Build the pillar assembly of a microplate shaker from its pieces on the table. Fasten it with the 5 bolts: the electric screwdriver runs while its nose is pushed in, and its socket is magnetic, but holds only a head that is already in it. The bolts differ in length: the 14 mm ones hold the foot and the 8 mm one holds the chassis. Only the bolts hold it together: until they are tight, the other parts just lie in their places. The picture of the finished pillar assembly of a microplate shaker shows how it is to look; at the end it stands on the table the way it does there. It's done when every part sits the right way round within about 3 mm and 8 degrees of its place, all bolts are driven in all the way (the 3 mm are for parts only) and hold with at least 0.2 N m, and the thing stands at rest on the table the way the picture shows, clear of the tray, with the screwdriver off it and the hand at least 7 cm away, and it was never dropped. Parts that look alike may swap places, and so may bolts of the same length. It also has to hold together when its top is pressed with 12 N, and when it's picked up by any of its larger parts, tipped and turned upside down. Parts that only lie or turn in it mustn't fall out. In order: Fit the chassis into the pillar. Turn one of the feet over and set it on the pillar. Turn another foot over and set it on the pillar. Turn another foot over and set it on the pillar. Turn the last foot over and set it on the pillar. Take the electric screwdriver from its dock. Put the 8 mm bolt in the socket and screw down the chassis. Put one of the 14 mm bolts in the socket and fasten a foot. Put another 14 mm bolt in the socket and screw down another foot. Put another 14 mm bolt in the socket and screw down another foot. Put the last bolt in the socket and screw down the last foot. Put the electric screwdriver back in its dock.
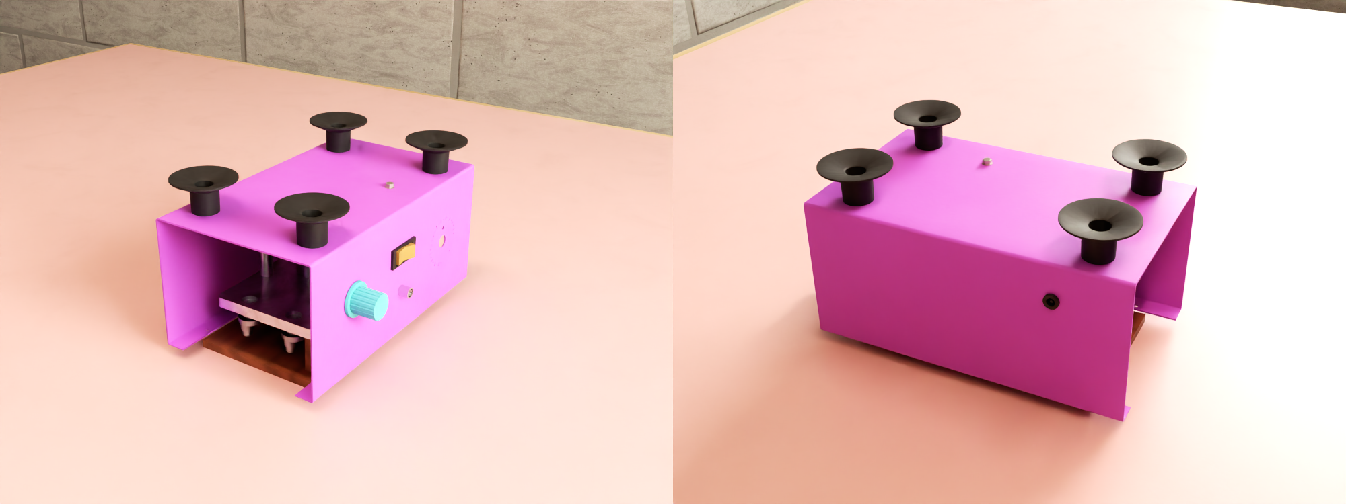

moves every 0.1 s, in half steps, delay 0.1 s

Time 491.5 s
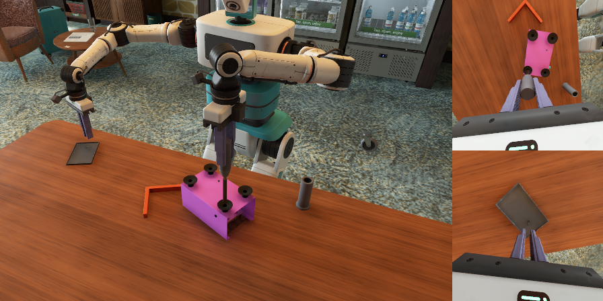C536 R362697543500600500428500570013e392615611 L501638427500600500548500588032e570588453

hold
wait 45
R500504500500502500500
R496514500500504500500
R494526499500506500500
R493538496499508502500
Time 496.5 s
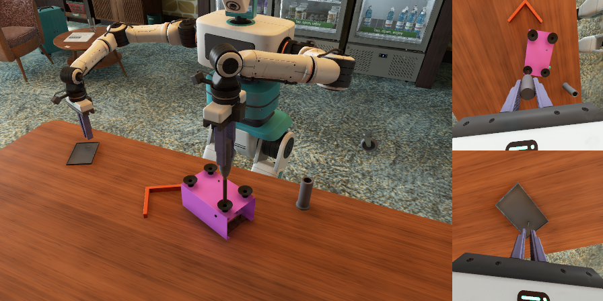C536 R362699543500600500429500571013e391615610 L501638427500600500548500588032e570588453

R495540497499508502500
R498532496
R498522499500502500500
R498514499
R498508499
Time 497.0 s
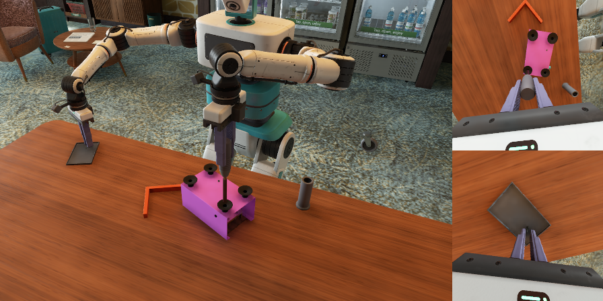C536 R361708542500600500433500574013e391618608 L501638427500600500548500588032e570588453

R500508500
hold
R500504500
R500502500500500500487
hold
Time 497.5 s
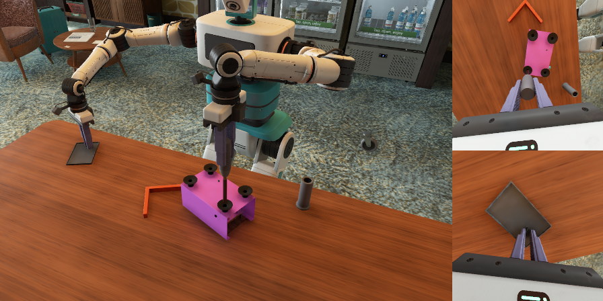C536 R361709542500600500433500574013e391619607 L501638427500600500548500588032e570588453

hold
hold
hold
hold
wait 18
R502498501 L499496509500494500500
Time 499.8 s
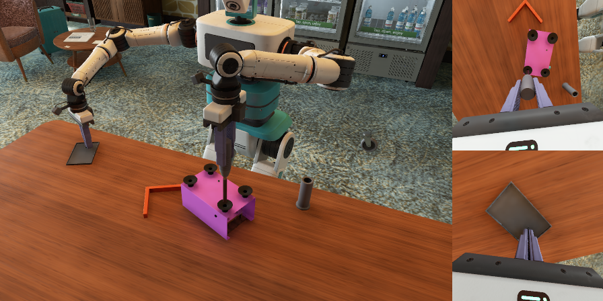C536 R361709542500600500433500574002e391619607 L501638427500600500548500588032e570588453

R502492501 L497492519500486500500e503488502
R508480498499496497500 L495486537500474500500
R521472492497490493500 L493478560500462500500
R546474484492478486500 L492478577500452500500
R573482477488464478500 L488480587502446501500
